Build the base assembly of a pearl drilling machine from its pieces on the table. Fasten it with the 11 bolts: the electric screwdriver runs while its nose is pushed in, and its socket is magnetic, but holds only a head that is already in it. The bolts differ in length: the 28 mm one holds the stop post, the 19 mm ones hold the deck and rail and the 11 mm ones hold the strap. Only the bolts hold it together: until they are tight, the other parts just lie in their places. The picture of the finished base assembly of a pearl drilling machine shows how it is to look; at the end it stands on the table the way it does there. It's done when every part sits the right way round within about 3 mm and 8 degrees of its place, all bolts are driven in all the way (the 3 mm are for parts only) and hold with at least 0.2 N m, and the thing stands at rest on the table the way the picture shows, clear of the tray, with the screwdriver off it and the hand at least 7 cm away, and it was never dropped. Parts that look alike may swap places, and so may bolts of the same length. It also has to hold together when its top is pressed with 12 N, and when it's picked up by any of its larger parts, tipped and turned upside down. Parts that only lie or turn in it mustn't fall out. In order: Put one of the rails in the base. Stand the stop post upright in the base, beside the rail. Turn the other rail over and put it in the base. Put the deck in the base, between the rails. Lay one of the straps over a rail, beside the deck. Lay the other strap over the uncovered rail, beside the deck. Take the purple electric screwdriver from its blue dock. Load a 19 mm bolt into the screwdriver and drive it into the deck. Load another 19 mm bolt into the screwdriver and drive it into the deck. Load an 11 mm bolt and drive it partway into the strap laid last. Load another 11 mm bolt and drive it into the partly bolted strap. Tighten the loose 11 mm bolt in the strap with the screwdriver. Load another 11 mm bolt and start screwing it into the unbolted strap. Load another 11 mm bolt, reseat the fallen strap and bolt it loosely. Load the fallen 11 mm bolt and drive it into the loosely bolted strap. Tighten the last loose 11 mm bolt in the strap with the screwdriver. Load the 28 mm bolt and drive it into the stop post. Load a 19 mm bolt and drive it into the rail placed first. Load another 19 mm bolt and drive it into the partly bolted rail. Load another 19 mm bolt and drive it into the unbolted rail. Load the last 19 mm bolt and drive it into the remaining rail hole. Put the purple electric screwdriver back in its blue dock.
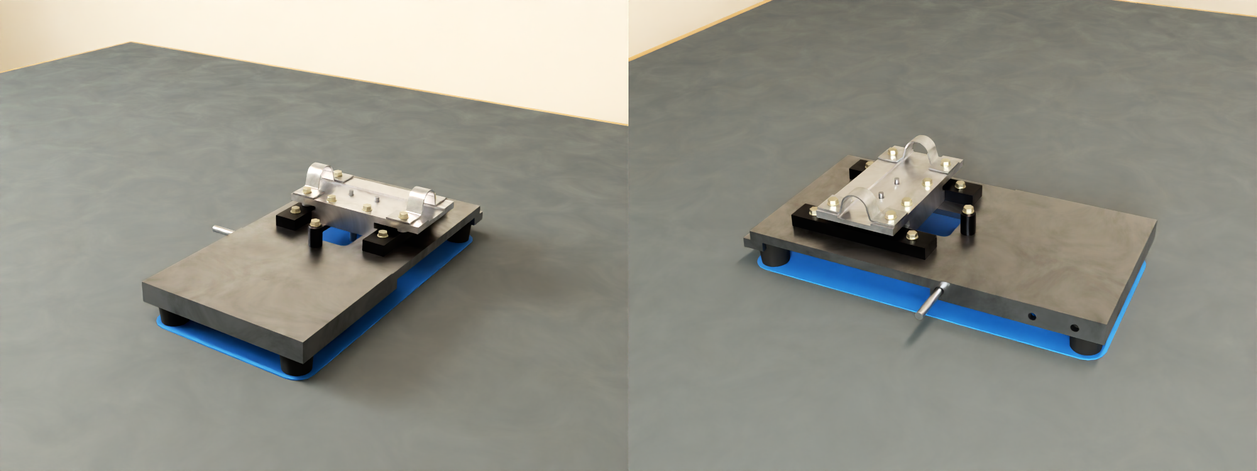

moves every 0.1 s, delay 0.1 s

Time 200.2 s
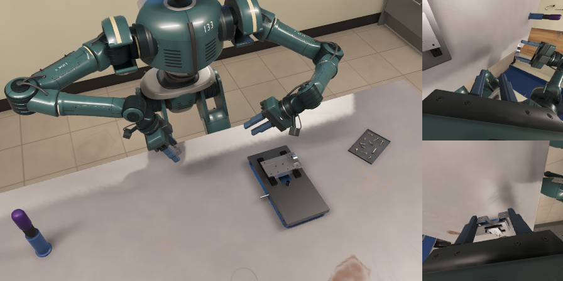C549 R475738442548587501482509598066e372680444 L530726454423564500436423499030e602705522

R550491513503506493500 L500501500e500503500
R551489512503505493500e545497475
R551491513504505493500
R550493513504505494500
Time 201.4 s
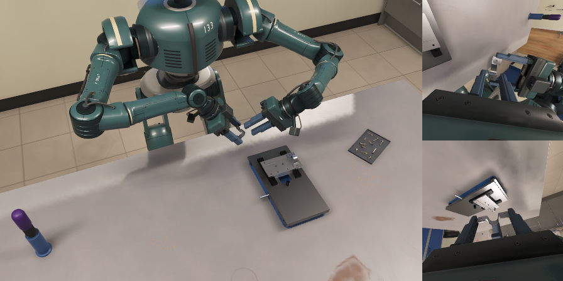C549 R523732454564576501499499600066e419683424 L530727454423564500436423499030e602706522

hold
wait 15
L499501500
L494505500
L490508501
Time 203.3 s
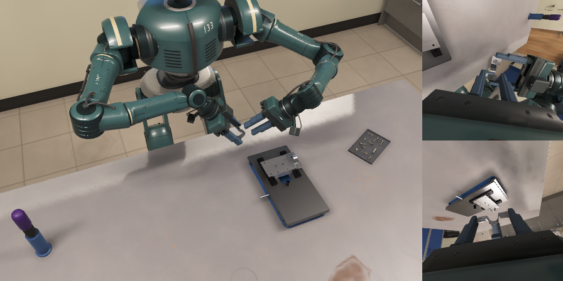C549 R523732454564577501499500600066e419683424 L530727454423564500436423499030e602706522

L490508501
L492507500
L493507500
L494506501
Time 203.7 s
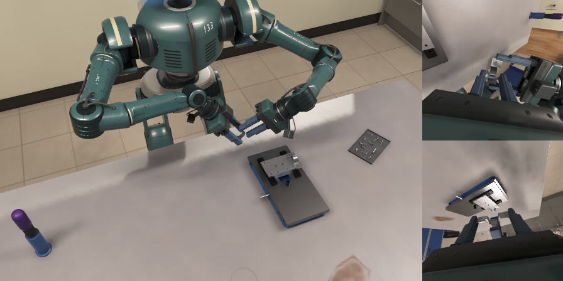C549 R523732454564577501499500600066e419683424 L526730454423564500436423499030e601708521

L496503501
hold
hold
L500499500500500500470
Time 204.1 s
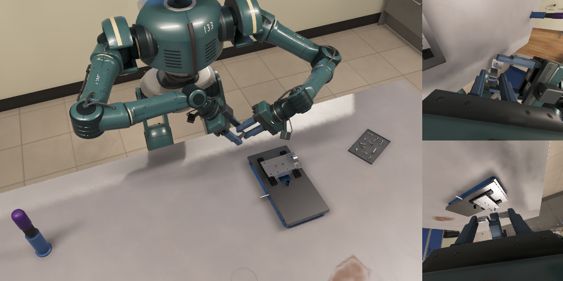C549 R523732454564577501499500600066e419683424 L524731455423564500436423499030e601708521

hold
hold
hold
L500500500
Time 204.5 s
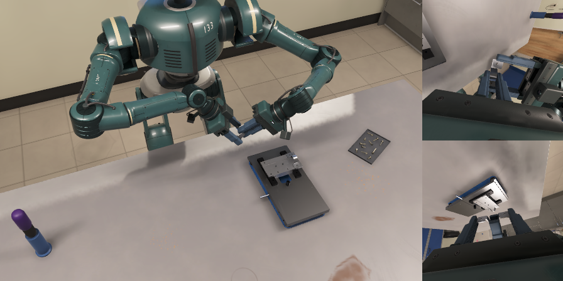C549 R523732454564577501499500600066e419683424 L524731455423564500436423499014e601708521

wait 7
R500500500500500500516
hold
hold
hold
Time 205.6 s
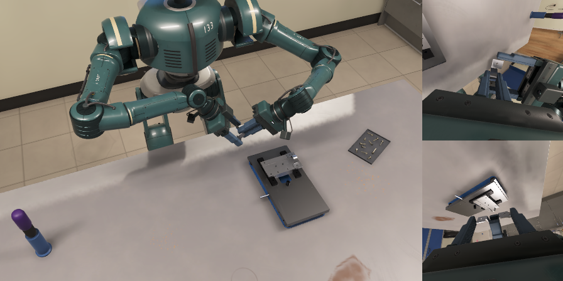C549 R523732454564577501499500600080e419683424 L524731455423564500436423499014e601708521

hold
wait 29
R496495499
R490488499
R480483496499499501500
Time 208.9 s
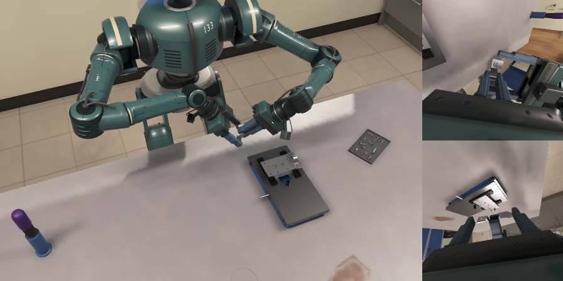C549 R523732454564577501499500600082e419683424 L524731455423564500436423499014e601708521

R471482491497497502500e469481505
R463484486496495503500 L502502498496504497500
R457488483495493505476 L506504496489510495500
R454492479495492506500 L509507493481519492500
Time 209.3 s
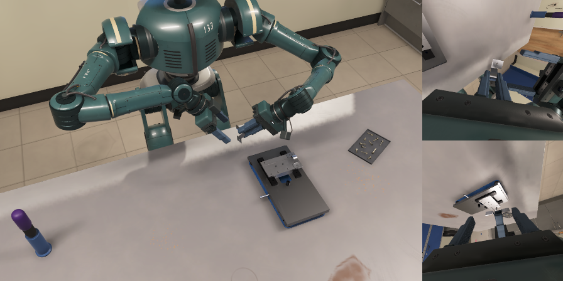C549 R511724451562578501495504600082e406676426 L524732455424565500435424502014e601709520

R454494476494492506500 L513510492475526489500
R453494475494491506500 L514510492473530487500
R453494475494490507500 L513510493473532487500
R452495474494490507500e464498524 L513510493474534487500
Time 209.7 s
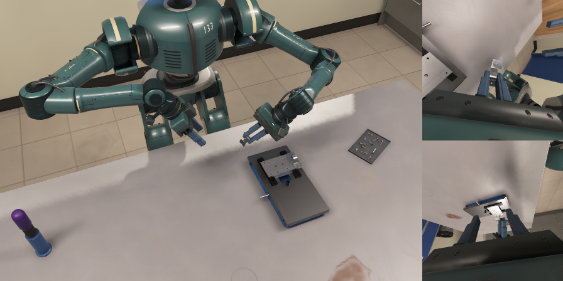C549 R491721441556583501482511598058e385674435 L529735451435576501434443549014e599708516

R452497473494490507500 L512511493476535487500
R452497473494489508500 L512510493478537487500
R452496475494489508500 L512510494480538486500
R453495475494489508500 L512509493482538487500
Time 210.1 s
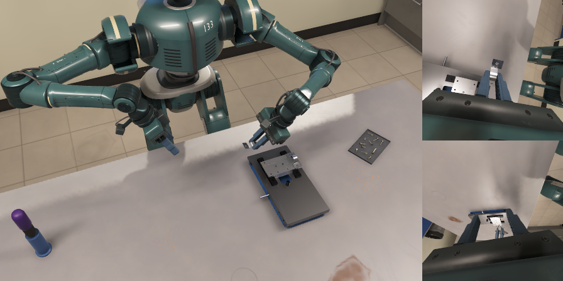C549 R470719430547588501466517592058e371675445 L535740448451587501466480592014e598707512

R453496474495489508500 L512509494483539487500
R454496473495488508500 L511510494485541487500
R454497473495488508500 L511510494488541487500
R453497474496488508500 L511510493490541487500
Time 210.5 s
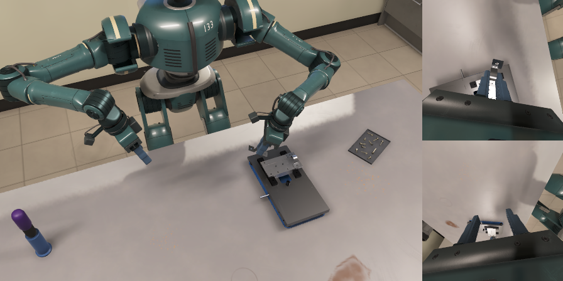C549 R450717419537593501448520583058e364676453 L540744446470595501523507597014e596705508

R451497474496488508500 L511511494491542487500
R451498474496488508500 L510512495494540488500
R453498474496488508500 L509511496496537489500
R454498474497488507500 L507511497498530491500
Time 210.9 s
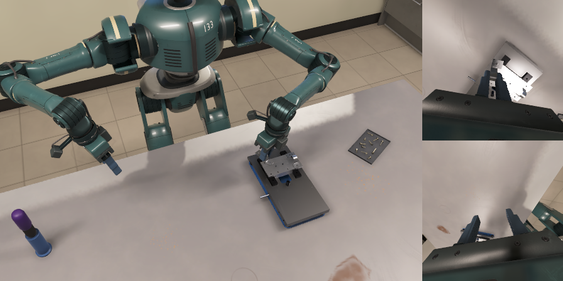C549 R429715408526596501432518571058e360677457 L545749443489599501576508565014e594703503

R454499475497488507500 L504510498499521494500
R453500474497488508500 L502510499500512496500
R453499473498489508500 L501510500500505498500
R453499473498489507500 L500508500
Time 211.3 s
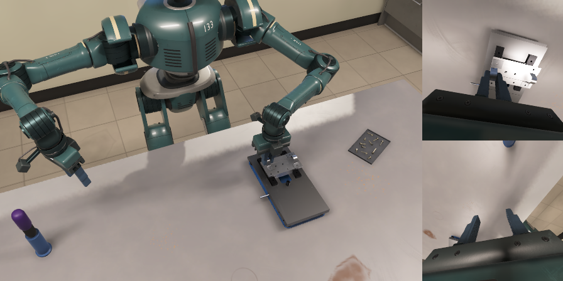C549 R409715397516599500419513557058e360677458 L547754442499600501594501535013e593703501

R452500473498489507500
R453501473499490506500e507494491
R456502473499491506500 Le502501500
R461505475498492506500e510495488
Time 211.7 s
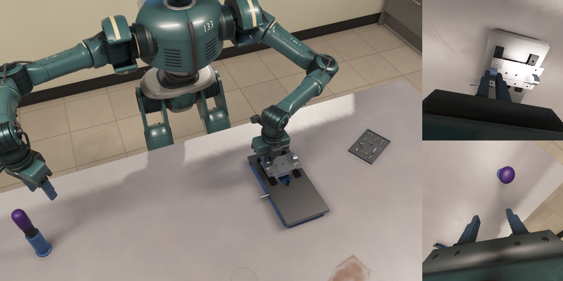C549 R388715385508600501410507543058e362676455 L547756442500600501594500534013e593703501

R468509479499493505500
R478508485499495503500
R489512492
R496508495499499502500 L500500500
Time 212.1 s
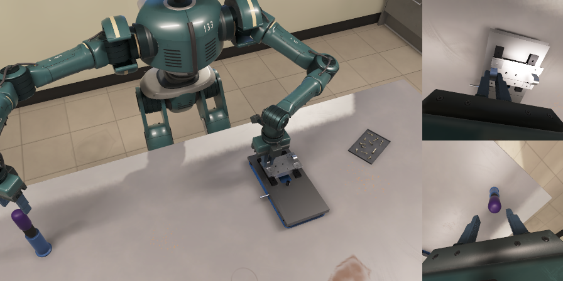C549 R374718377502600501406502533058e366675450 L547756442500600501594500535013e593703501

hold
hold
hold
R500500500
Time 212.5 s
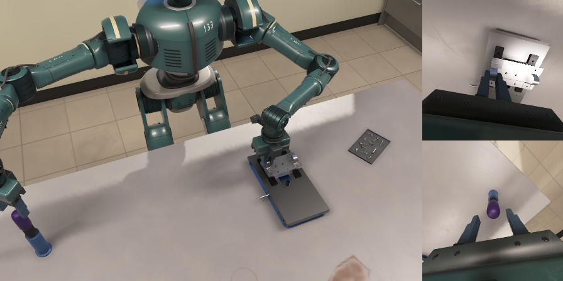C549 R373720376500600500405500532058e366675450 L547756442500600501594500535013e593703501

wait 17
L501502500
L501504501499500500500
L501506501
L501506500499499499500
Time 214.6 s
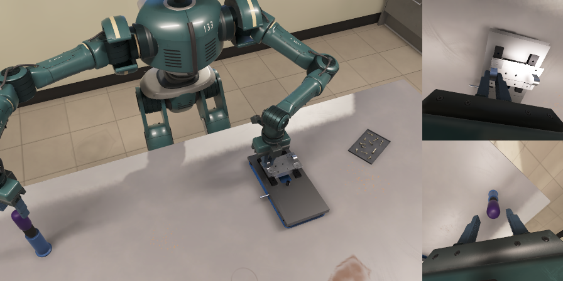C549 R373720376500600500405500532058e366675450 L547756442500600500594500535013e593703501

L501506500
L500505500
L500504499
L500503499
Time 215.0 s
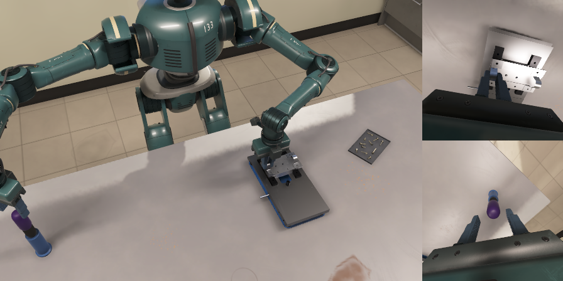C549 R373720376500600500405500532058e366675450 L547759442500600499594500535013e593704502

L500503499
L501502498
L501502498
L501503499
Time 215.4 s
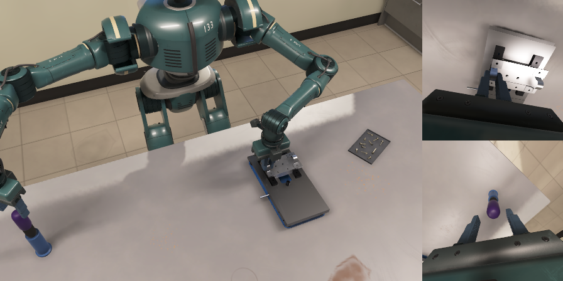C549 R373720376500600500405500532058e366675450 L548760441500600499594500535013e593705501

L500503500
L500500500
hold
hold
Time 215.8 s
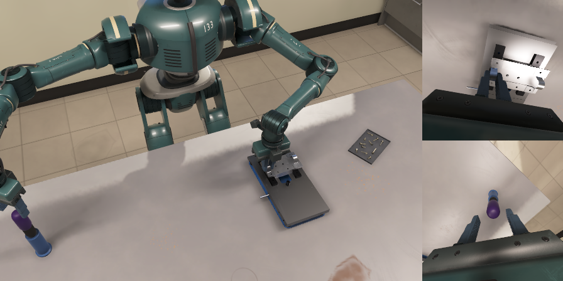C549 R373720376500600500405500532058e366675450 L548761441501600499594500535013e593705501

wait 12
L500500501
hold
L499500501
L499500501
hold
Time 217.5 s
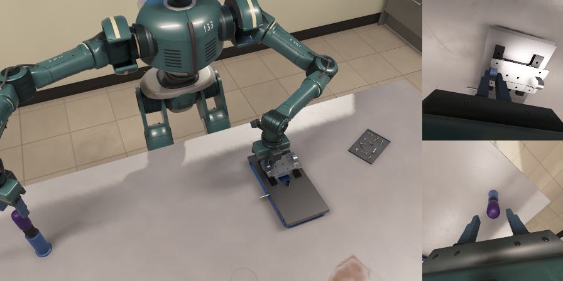C549 R373720376500600500405500532058e366675450 L548760441500600499593500535013e593705502

hold
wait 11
L500500500500500500515
L500500500500500500509
hold
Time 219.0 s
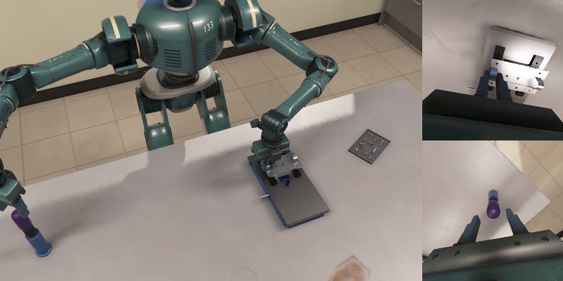C549 R373720376500600500405500532058e366675450 L547760442500600499594500535021e593705502

hold
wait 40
R500505501500500500492
R499513502
R499522502
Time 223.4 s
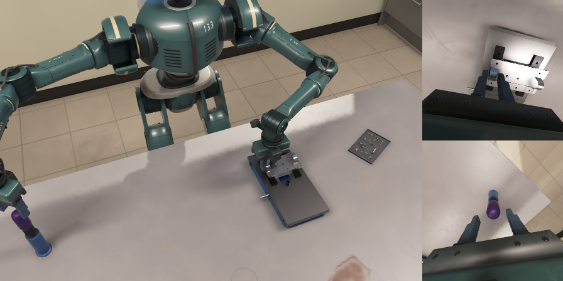C549 R373721376500600500405500532054e366676450 L548760442500600499594500535022e593705502

R500528501
R500531500
R500531500
R500527500
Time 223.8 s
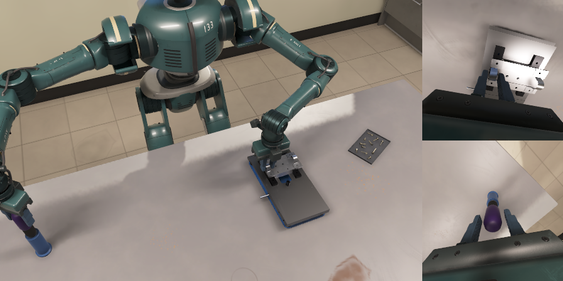C549 R373734376500600500405500532050e365679451 L547760442500600499594500535022e593705502

R500520500
R500514500
R500510500
R500506501
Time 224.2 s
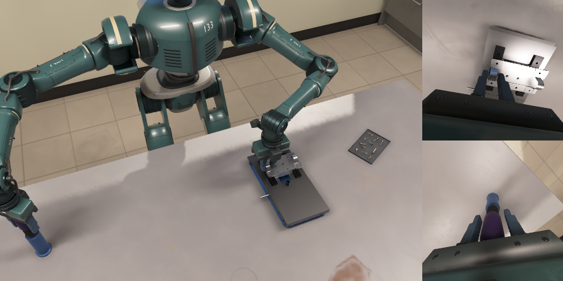C549 R373742376500600500405500532050e365681451 L547760442500600499594500535022e593705502

hold
R500500500
R500500500500500500460
R500500500500500500460
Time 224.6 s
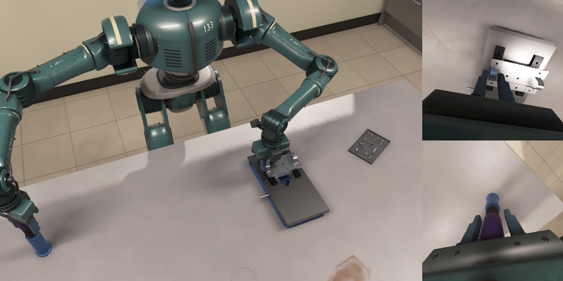C549 R373743376500600500405500532050e365681451 L548760442500600499594500535022e593705502

R500500500500500500460
R500500500500500500464
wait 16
R500499500
R500492500 L500494500
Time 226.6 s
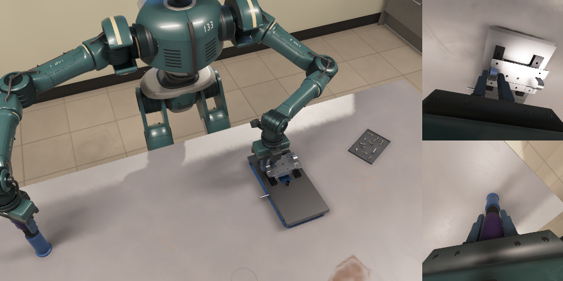C549 R373743376500600500405500532035e365681451 L547760442500600499594500535022e593705502

R500483500 L500486501
R501472500 L501479501
R502467500 L501477500
R501466500 L500479499
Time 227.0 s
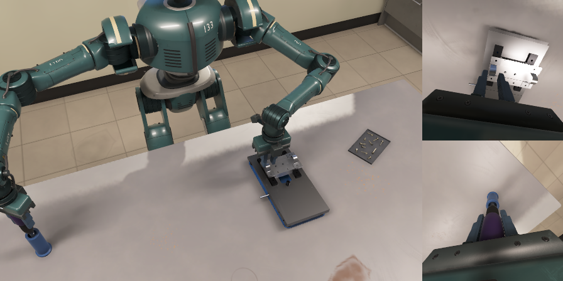C549 R373734376500600500405500532035e365680451 L548754442500600499594500535022e594703501

R500466499 L500484500
R500466499 L500491500
R501466500
R502468503
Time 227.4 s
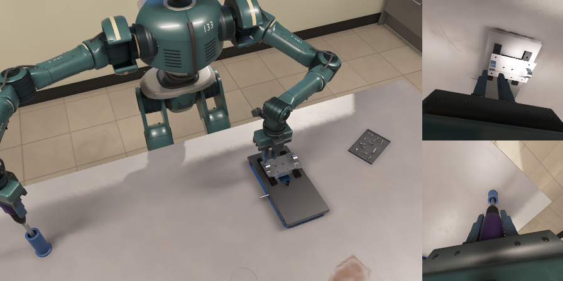C549 R373720376500600500405500532035e366677451 L548748442501600499594500535022e594700501

R503471508
R504480511
R504491511
R504497507
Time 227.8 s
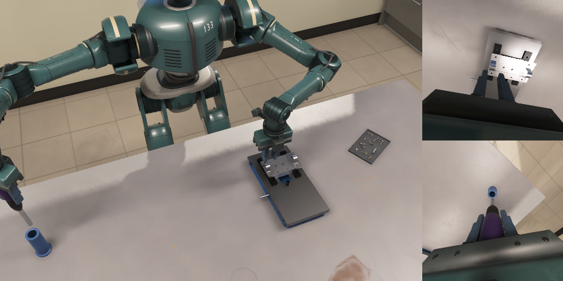C549 R374710380500600500405500532035e365674452 L548748442500600499594500535022e594700500

R502499503
hold
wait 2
R500499500
hold
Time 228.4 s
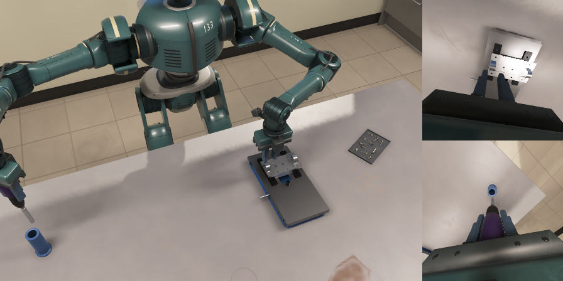C549 R375710381500600500405500532035e364675453 L548748442500600499594500535022e594700500

B500503500
B500508500
B500513500
B500517500
B500521500
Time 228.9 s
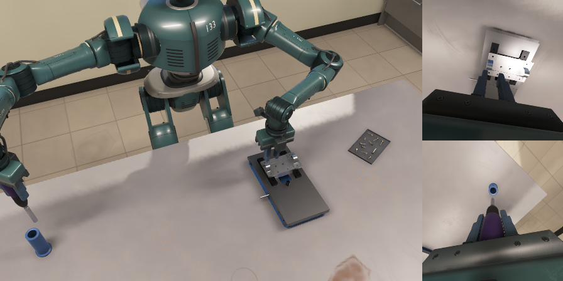C549 R378710382500600500405500532035e367675454 L550748443501600499594500535022e597700502

B500525499
B500529499
B499531500
B499533500
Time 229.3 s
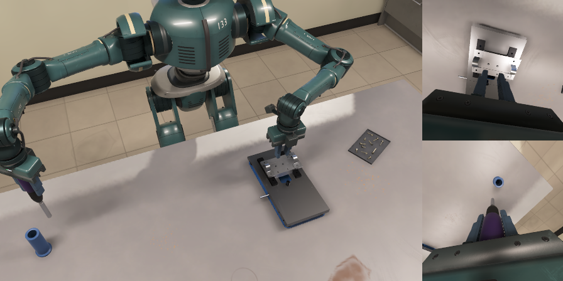C549 R387710386500600500405500532035e376675458 L560748446501600499594500535022e607700505

B500535500
B500537499
B500538499
B500537500
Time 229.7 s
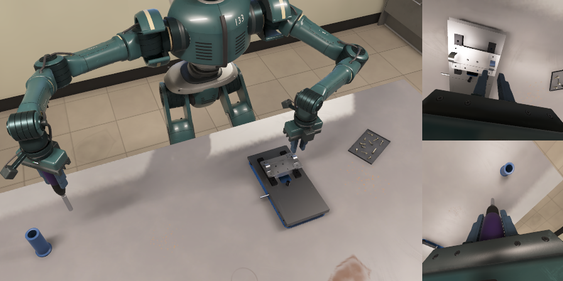C549 R401710391500600500405500533035e391675464 L574748452500600499594500535022e621700511

B500537500
B499536500
B499534499
B500532500
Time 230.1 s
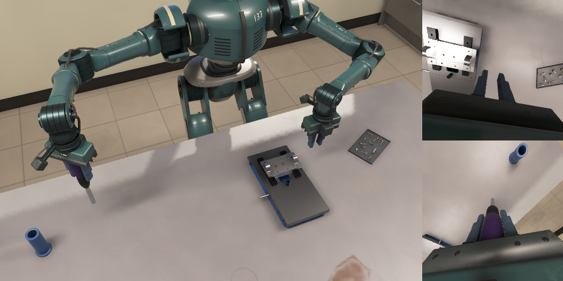C549 R416710397500600500405500533035e406675469 L589748457500600499594500535022e636700516

B500530500
B500526500
B500522499
B500519499
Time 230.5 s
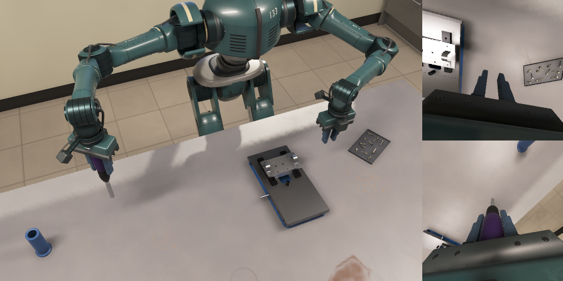C549 R429710402500600500405500533035e418675474 L602748462500600499594500535022e648700521

B500515500
B500510500
B500506500
hold
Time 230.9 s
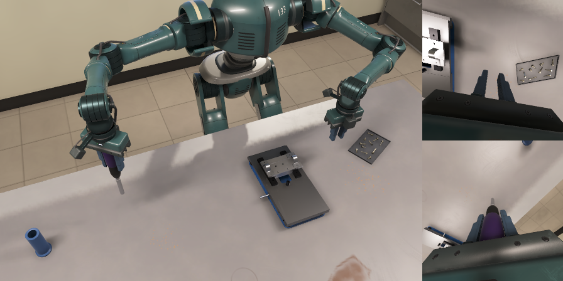C549 R435710405500600500406500533035e424675477 L608748464500600499594500535022e654700523

hold
hold
hold
hold
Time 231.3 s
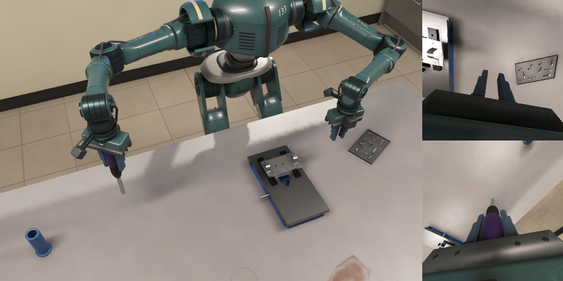C549 R435710405500600500406500533035e424675477 L608748465500600499594500535022e655700523

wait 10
L504500501500499500489
L513500503500497500500
L525501506500494500500
L537503510500490501500
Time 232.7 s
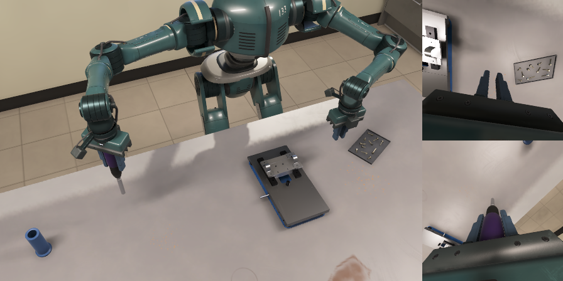C549 R435710405500600500406500533035e424675477 L610748465501600499593500537012e656700525

L544504512500487501500
L547504513500485500500
L546505512500485500500
L544507512500485500500
